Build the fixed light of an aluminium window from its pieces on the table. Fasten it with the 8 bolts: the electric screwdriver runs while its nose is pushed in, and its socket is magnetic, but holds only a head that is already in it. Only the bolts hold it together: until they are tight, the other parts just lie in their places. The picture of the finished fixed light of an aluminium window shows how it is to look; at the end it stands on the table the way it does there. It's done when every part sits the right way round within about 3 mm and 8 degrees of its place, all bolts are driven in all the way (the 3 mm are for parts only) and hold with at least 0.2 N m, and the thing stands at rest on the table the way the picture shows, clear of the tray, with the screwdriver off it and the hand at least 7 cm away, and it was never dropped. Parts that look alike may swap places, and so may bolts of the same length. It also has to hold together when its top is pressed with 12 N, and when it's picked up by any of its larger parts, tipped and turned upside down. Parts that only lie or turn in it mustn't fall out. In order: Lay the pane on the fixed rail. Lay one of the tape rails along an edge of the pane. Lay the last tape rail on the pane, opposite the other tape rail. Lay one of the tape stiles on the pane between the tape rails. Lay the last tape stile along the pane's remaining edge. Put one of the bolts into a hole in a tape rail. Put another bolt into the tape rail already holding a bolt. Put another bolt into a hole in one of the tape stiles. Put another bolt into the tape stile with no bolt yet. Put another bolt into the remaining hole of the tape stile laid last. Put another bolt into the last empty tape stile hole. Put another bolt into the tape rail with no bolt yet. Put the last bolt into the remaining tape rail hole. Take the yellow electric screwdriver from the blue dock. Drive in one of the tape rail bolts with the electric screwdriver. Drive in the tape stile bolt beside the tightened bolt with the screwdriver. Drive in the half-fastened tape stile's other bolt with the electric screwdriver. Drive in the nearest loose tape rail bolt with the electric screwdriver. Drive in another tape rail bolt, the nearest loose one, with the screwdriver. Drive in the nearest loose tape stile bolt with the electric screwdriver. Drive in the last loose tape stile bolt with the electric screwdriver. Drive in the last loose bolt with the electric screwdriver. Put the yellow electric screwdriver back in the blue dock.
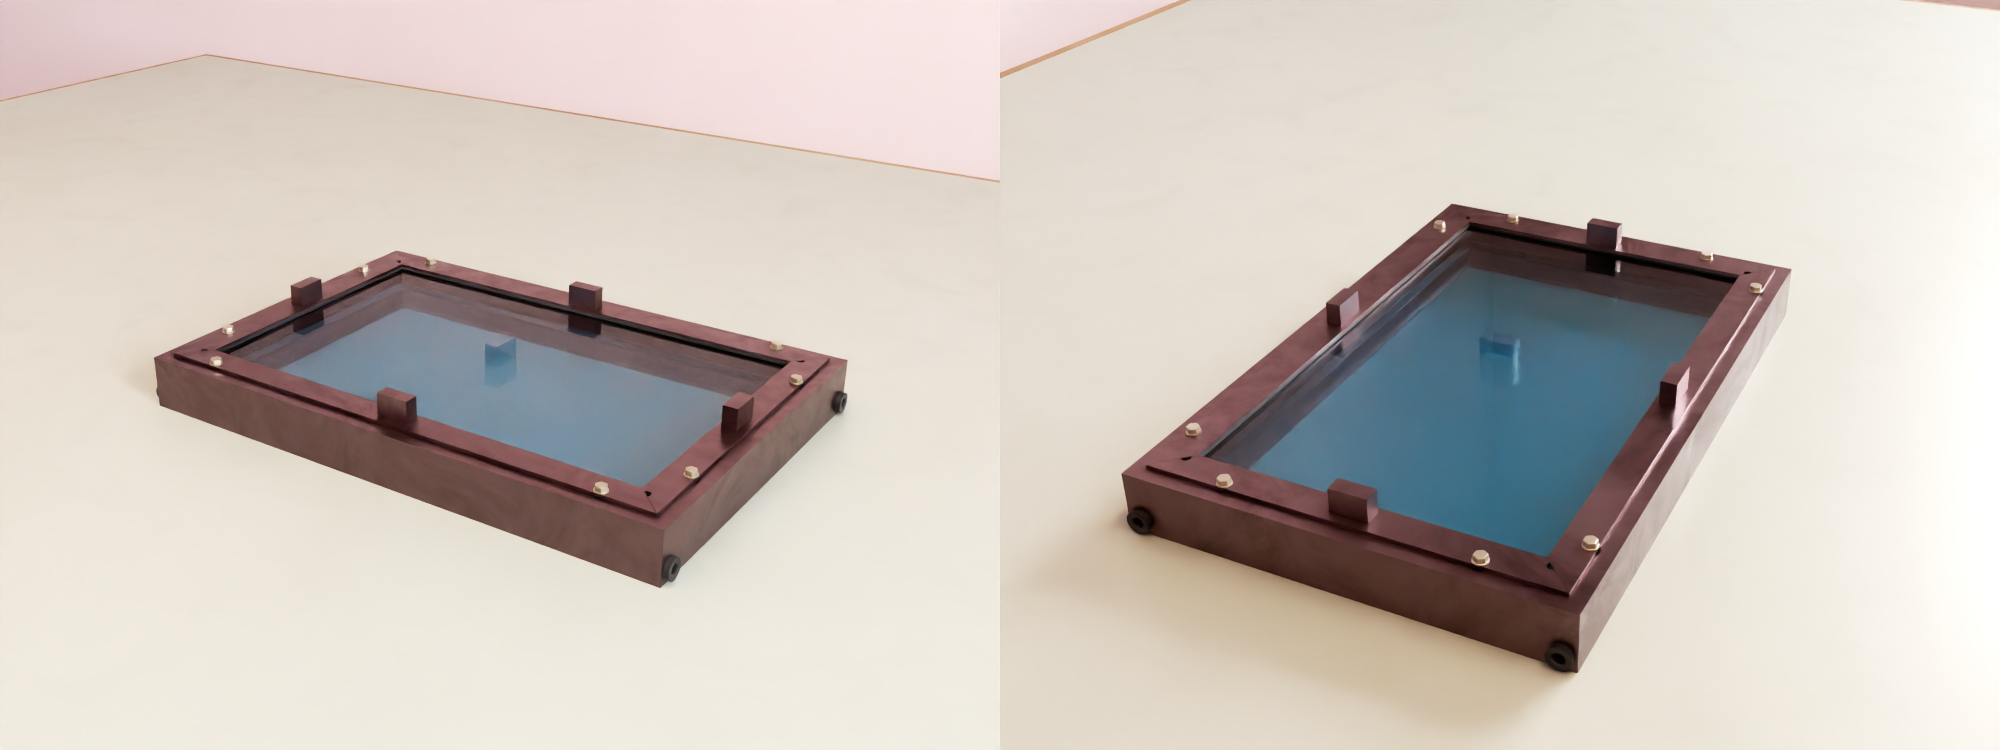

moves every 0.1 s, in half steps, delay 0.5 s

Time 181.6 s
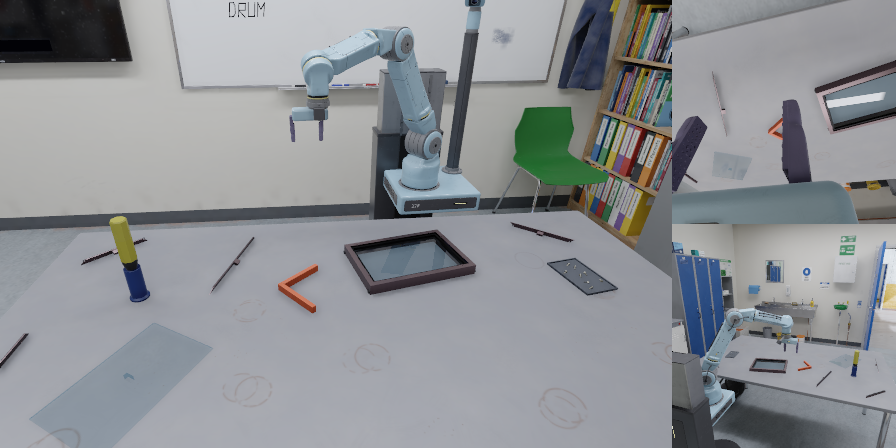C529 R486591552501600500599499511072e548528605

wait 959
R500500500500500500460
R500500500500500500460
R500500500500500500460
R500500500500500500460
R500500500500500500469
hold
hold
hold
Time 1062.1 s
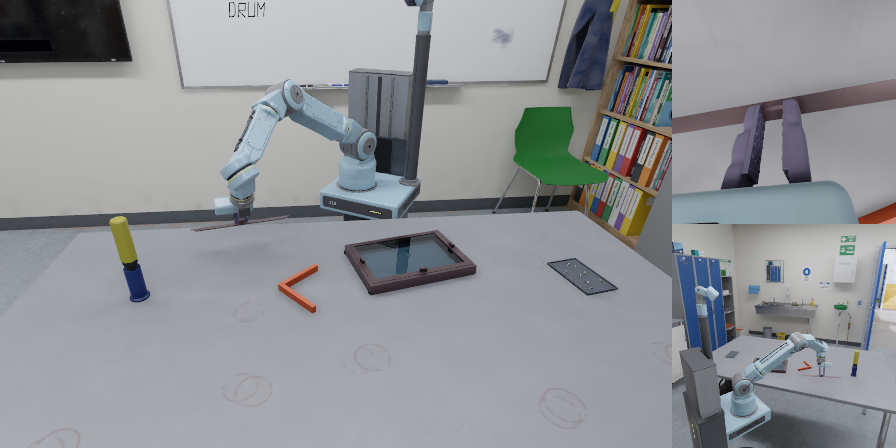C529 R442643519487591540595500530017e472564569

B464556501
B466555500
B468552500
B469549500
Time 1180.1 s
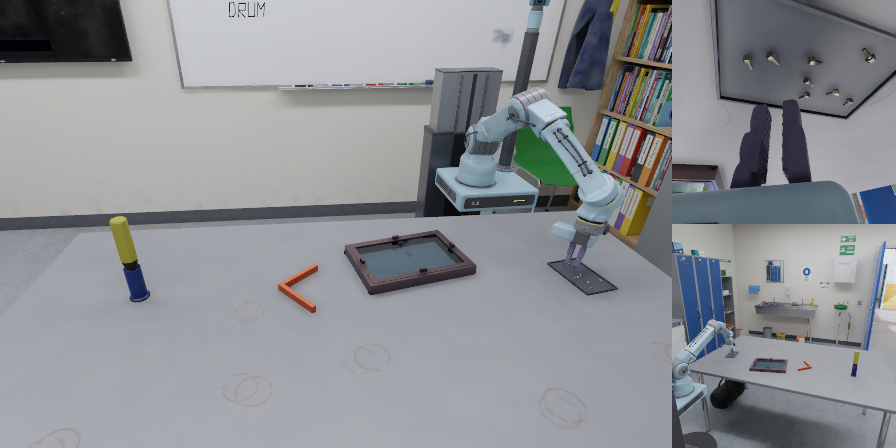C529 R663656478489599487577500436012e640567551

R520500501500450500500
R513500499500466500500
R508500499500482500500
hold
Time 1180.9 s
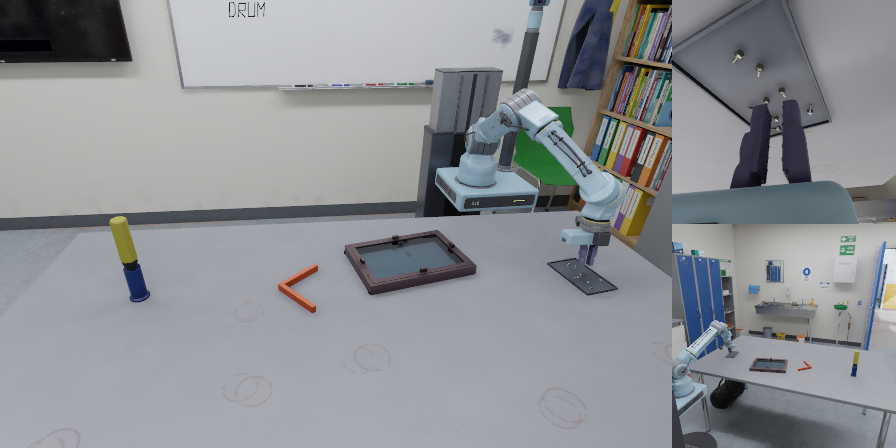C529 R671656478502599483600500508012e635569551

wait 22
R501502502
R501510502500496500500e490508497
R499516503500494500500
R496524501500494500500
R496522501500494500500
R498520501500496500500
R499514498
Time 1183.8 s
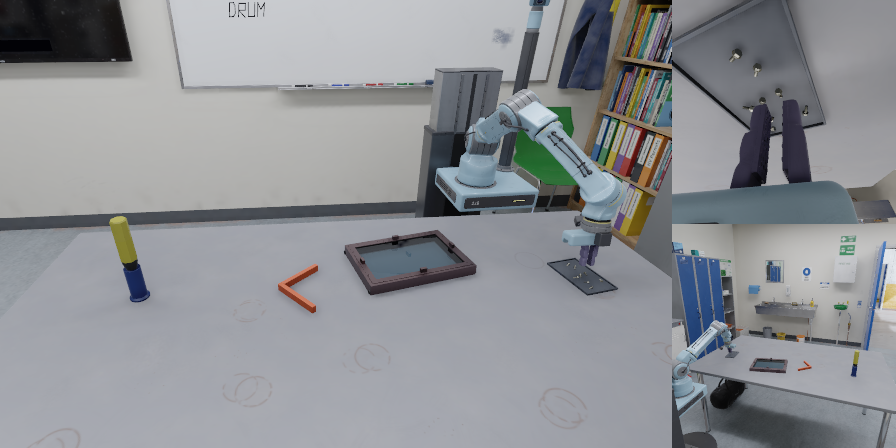C529 R671657478502599483599500512012e634570550

R501510497
R499504498
hold
R499502498500500500488
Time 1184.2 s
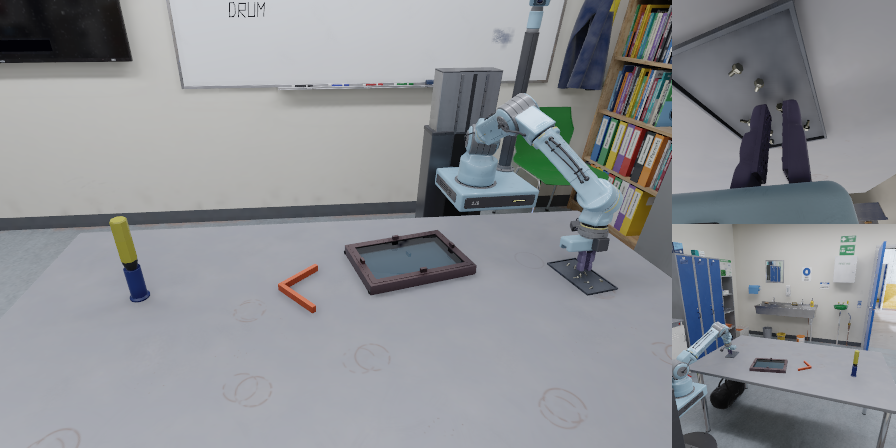C529 R671661478503599483599500515012e633572549

hold
hold
hold
hold
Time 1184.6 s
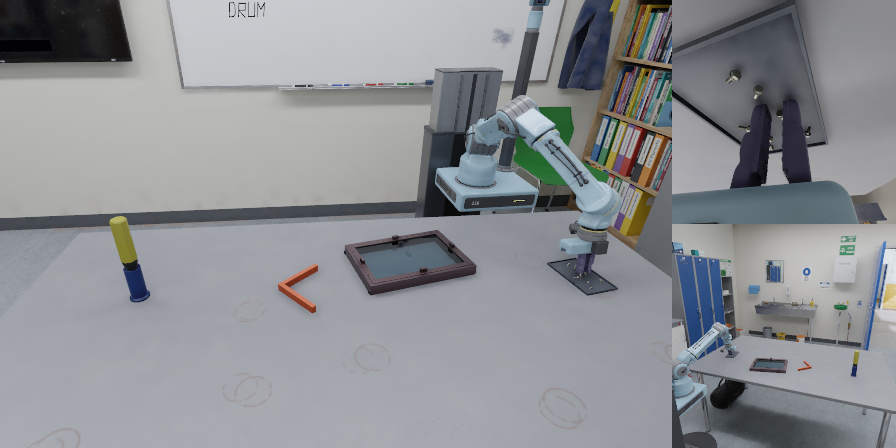C529 R671662478503599483599500515012e634573549

hold
hold
hold
hold
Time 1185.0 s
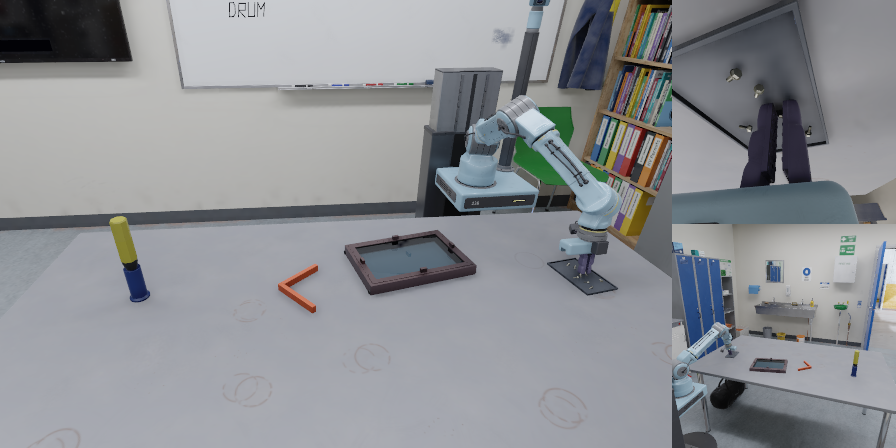C529 R671662478503599483599500515006e634573549

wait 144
R496494501501498502500
R490486502501496504500
R475480503502488512500
R457482506504480522500
R437484509508470533500
R423486510514462542500
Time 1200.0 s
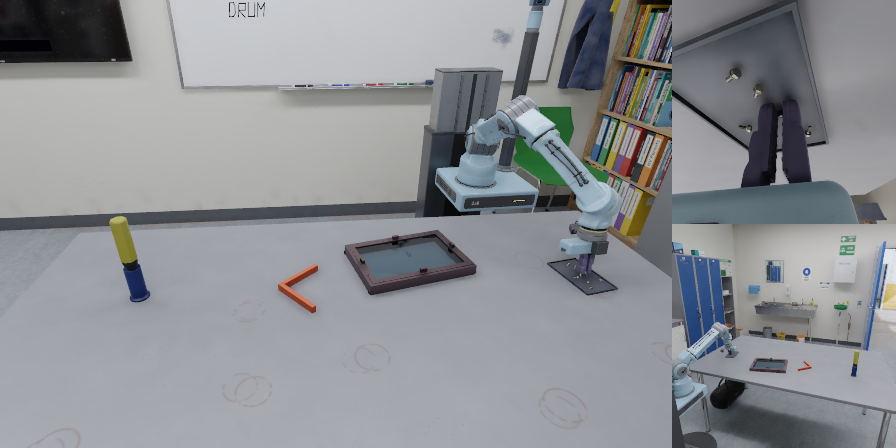C529 R670662478502599483599500515006e634573549

R418488510516462543500
R420488509518462542500
R419488512523462543500e511496500
R420488516525462544500
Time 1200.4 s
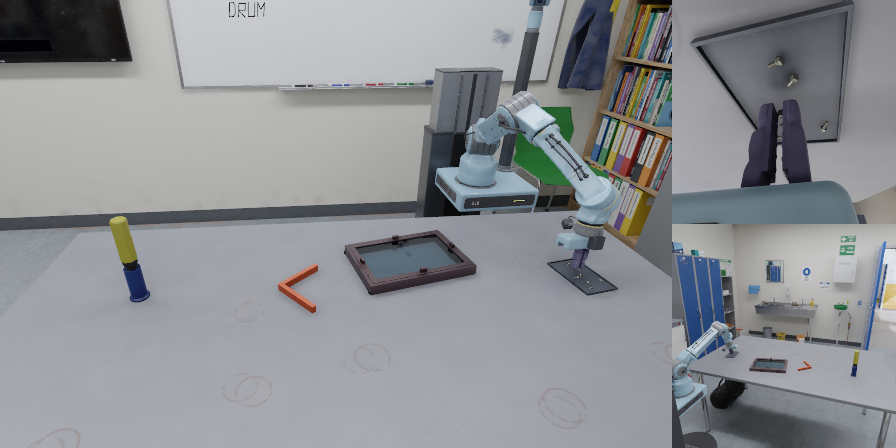C529 R659658480486598487592518534006e634569551

R416488515529462542500
R414486516531464542500
R417488513533468541500
R423488510535470540500
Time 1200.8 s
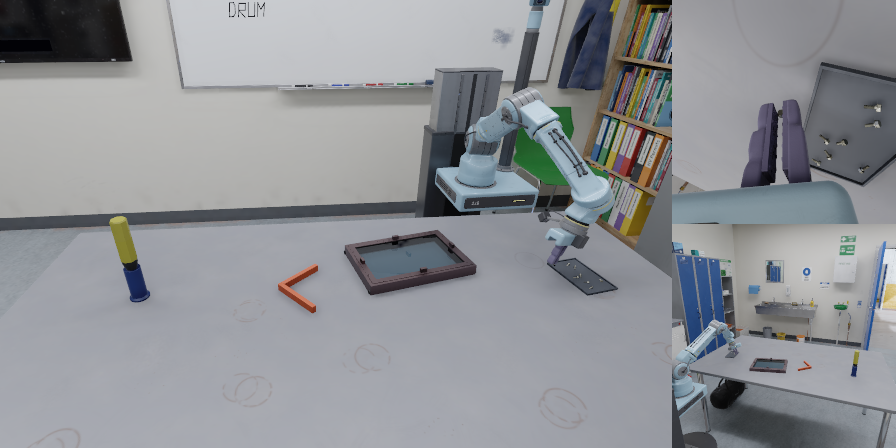C529 R641655482458591493569536562006e637567551

R423486510538472539500
R419484512540474538500
R420484509542478537500e506520489
R428486508541480534500
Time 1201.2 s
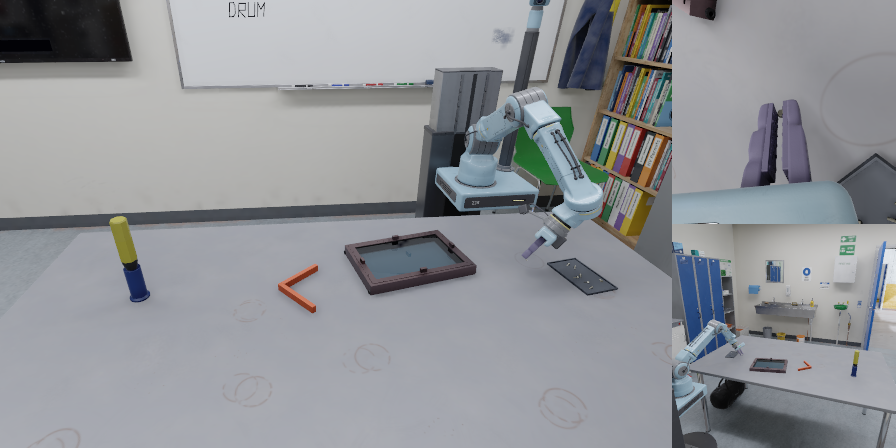C529 R625653485436577498542536583006e640567551

R441490508532484528500
R456492508526490522500
R475496503515494511500
R492498501
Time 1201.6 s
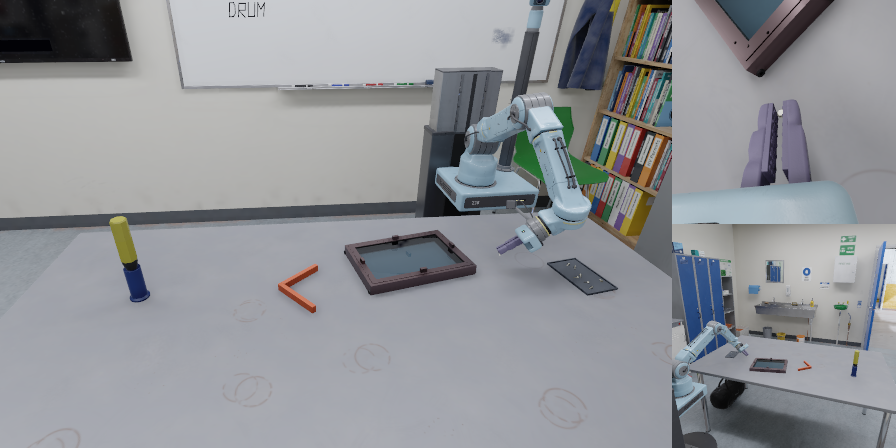C529 R607649487417556504516516597006e643571549

R498498501500500500500
hold
hold
hold
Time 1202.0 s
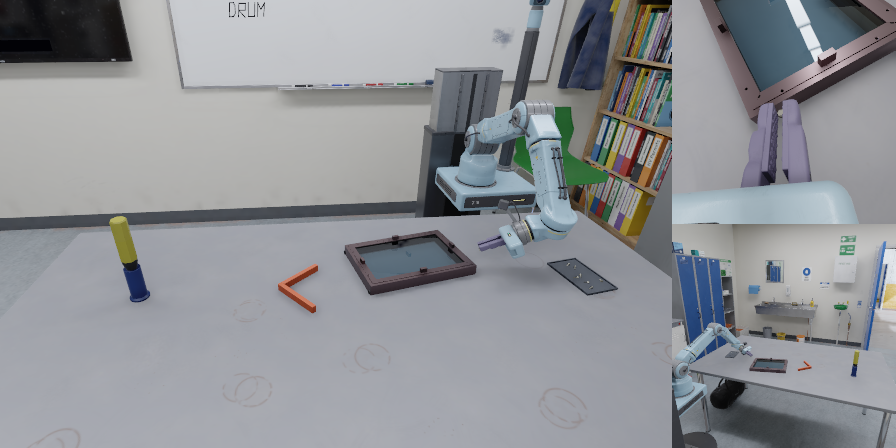C529 R598648488409541506506499600006e644574547

hold
hold
hold
hold
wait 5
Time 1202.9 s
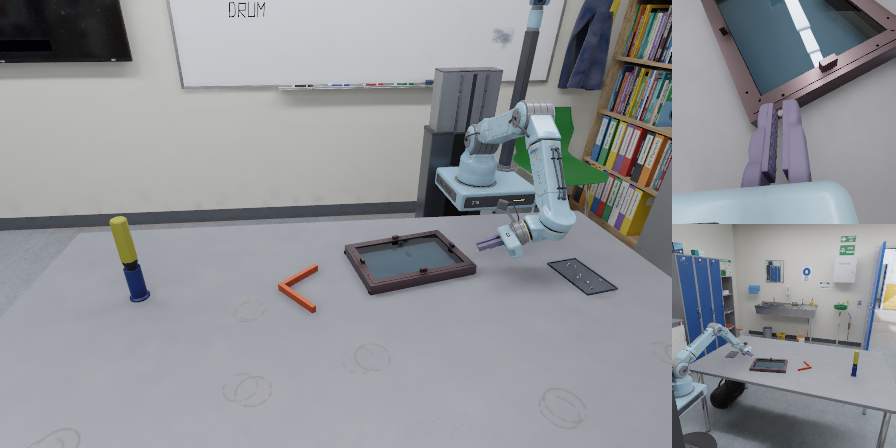C529 R597647489409541506506499600006e644573548

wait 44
R498500501
R490504502
R481506501
R472510500
R467512498
R470514499
R478512500
R491510499
R497510499
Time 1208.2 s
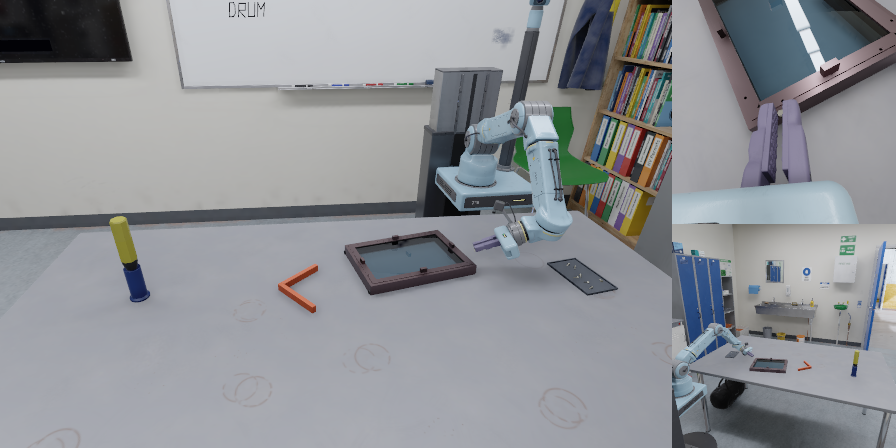C529 R594649489409541506506499600006e642574547

R500508500
R500506500
R500506500
hold
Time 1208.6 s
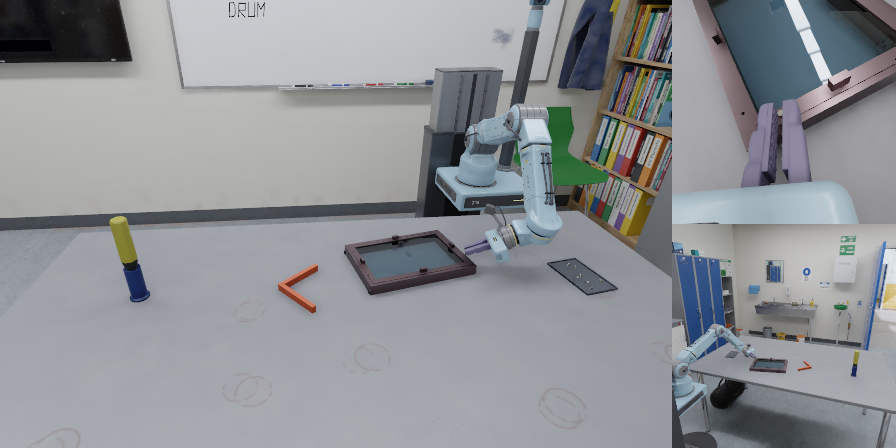C529 R589652488409541506506499600006e640576546

R500502500
hold
hold
hold
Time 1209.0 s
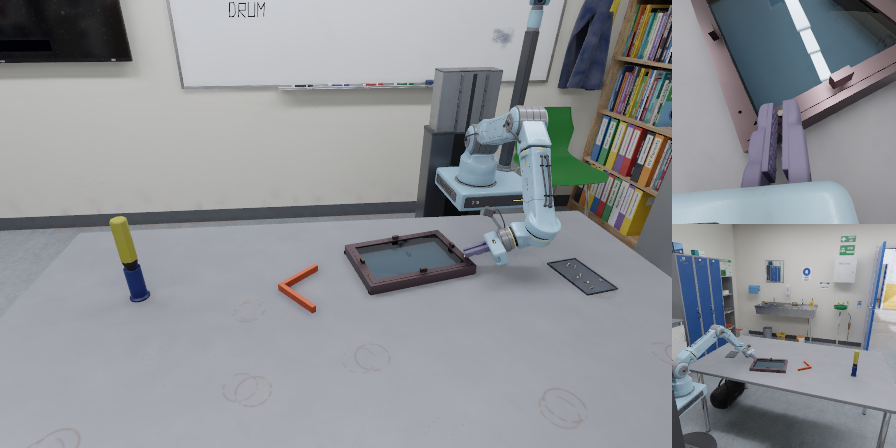C529 R589653488409541506506499600006e640577546

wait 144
R500502500
R501506502
hold
R500502500501500502514
R500502500500500500506
hold
hold
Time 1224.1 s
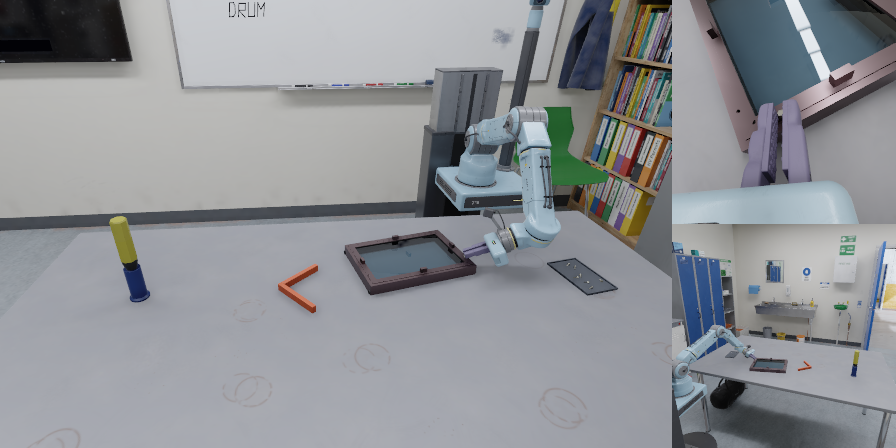C529 R589654489409541506506499600006e640578546

hold
hold
R501498504
R503494503
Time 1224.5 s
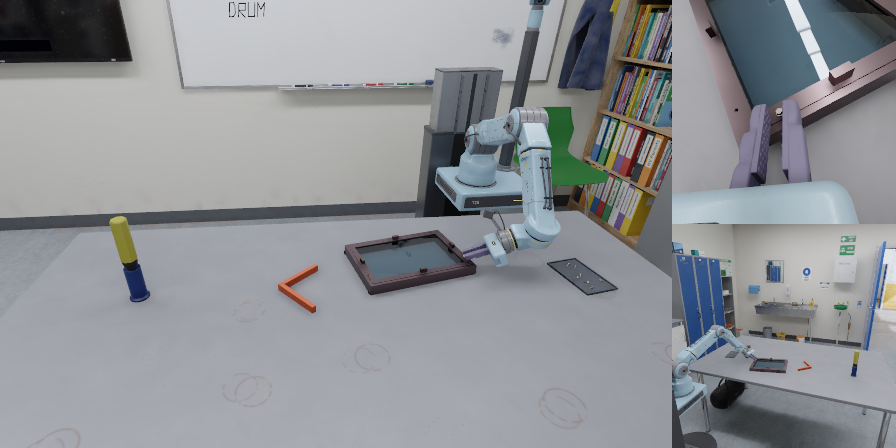C529 R589654489409541506506499600012e640578546

R507488502
R508488499
R508488499
R508486499497502499500
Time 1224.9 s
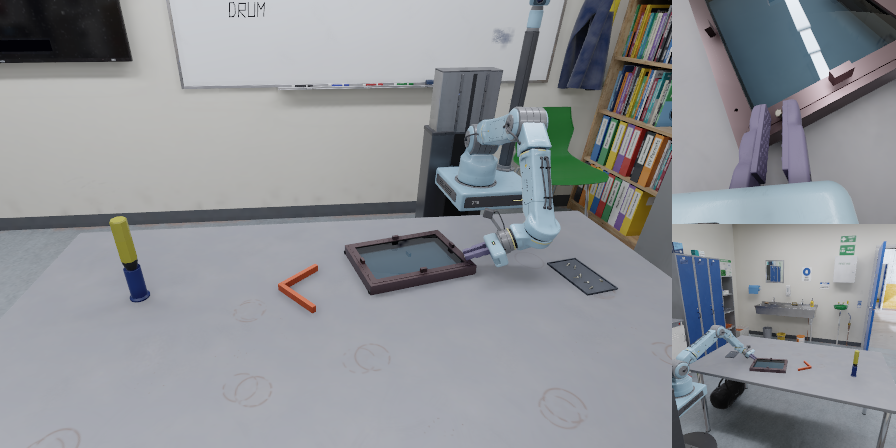C529 R589654489409541506506499600012e640578546

R511484500494502496500e495488508
R523480498483506489500
R540474493468514482500
R556474489460520479500
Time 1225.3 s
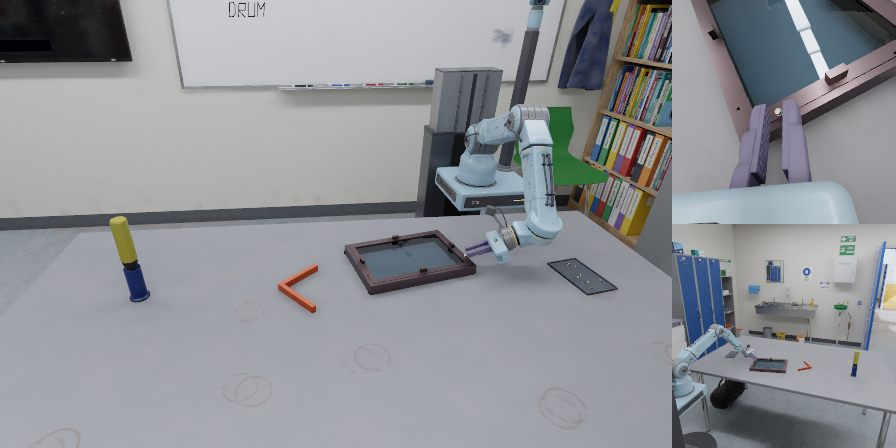C529 R591651489409541506506499600012e641576546

R564480488456522474500
R568488487455526472500
R572492487456530470500
R577500483456532470500e492486507
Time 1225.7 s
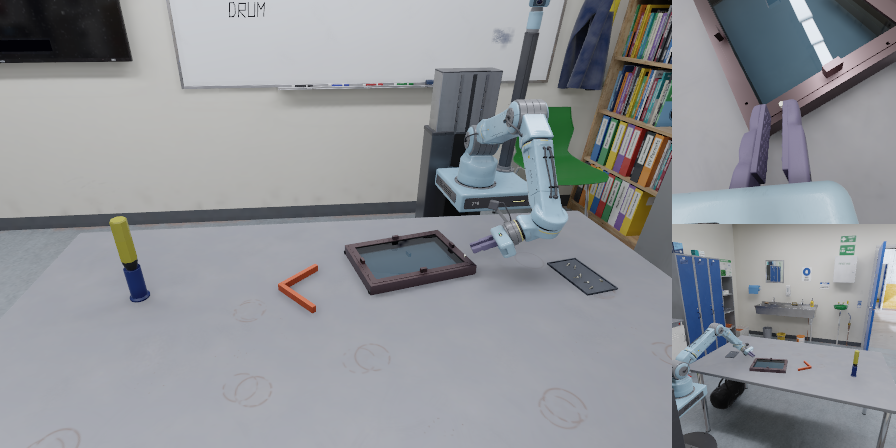C529 R596647488413548505512512599012e640571549

R577502483458534469500
R577508483460536468500
R578508485462536468500
R579506487466538466500
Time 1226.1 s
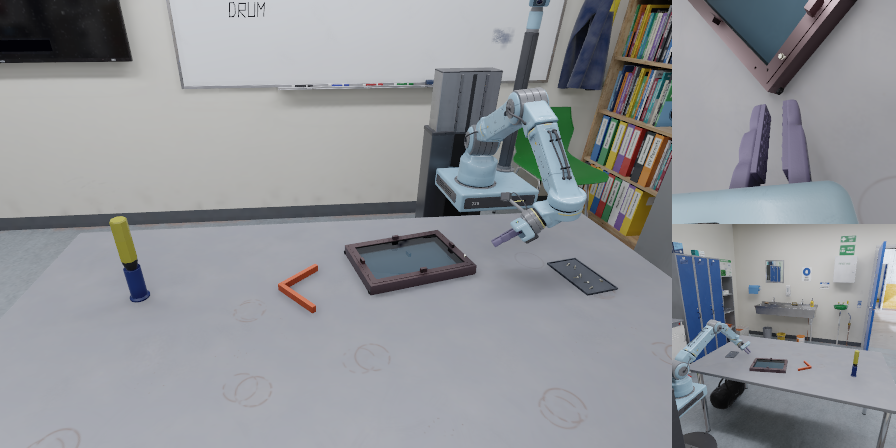C529 R611644485425566502536538585012e640565552

R579506487467542465500
R580510486469544465500
R579514487471544464500e492508497
R576518486476544464500
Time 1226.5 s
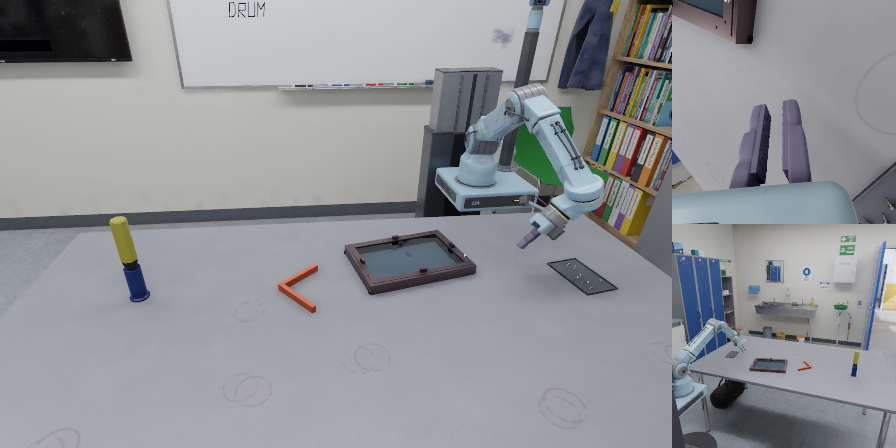C529 R628645482442582496566549557012e640564553

R570518486480542465500
R572524487482544464500
R568532489484544463500
R558534489488538468500
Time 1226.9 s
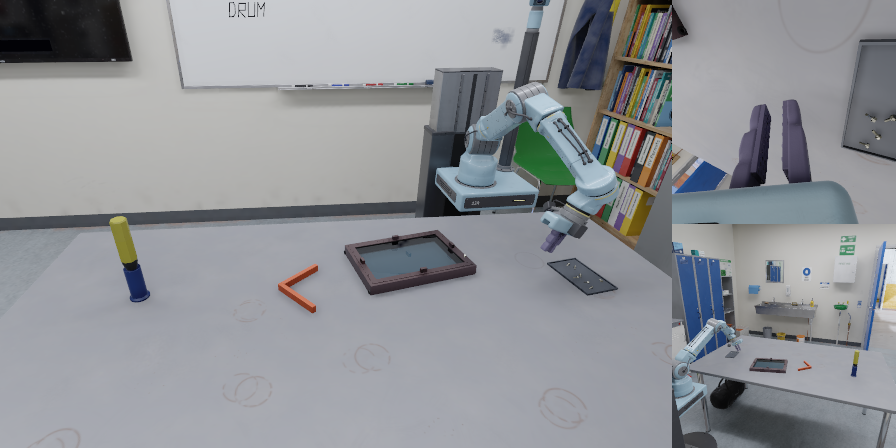C529 R646647479464593491590537520012e639564553

R539526491491530476500
R522516496494518485500
hold
hold
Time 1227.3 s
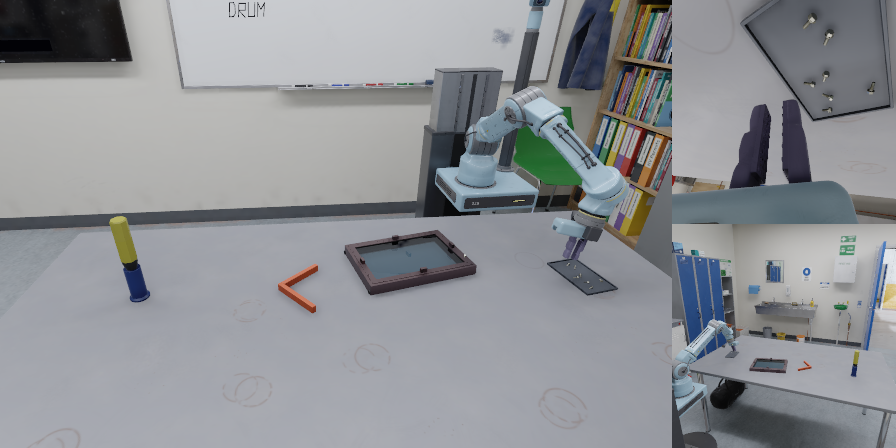C529 R663653476488598486598509481012e639568551

hold
R500500500
hold
hold
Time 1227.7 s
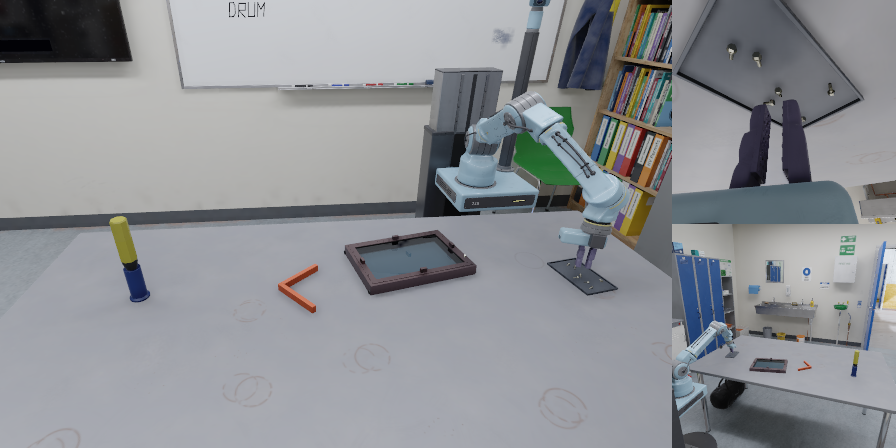C529 R667656475495598483595500470012e638570550

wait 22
R500502500
R500508500
R500514500
R500518500500498500500
R498520501
R497520499e493514492
R500516500
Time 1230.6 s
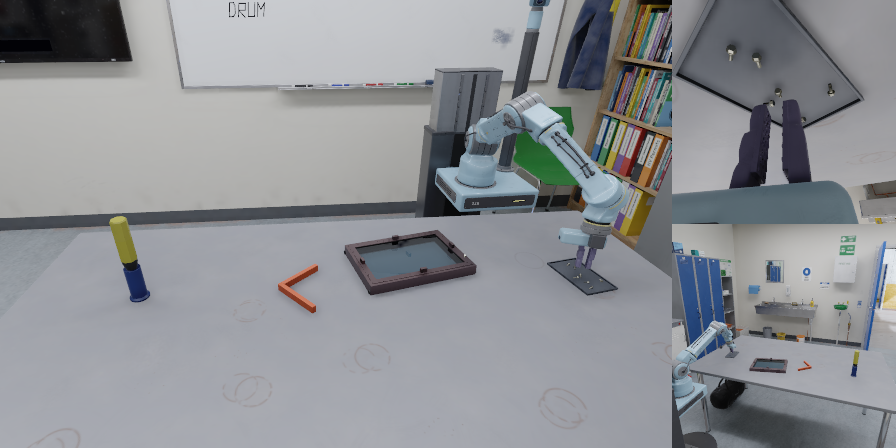C529 R667657475495598483595500470012e638570550

R500512500
hold
R500504500
hold
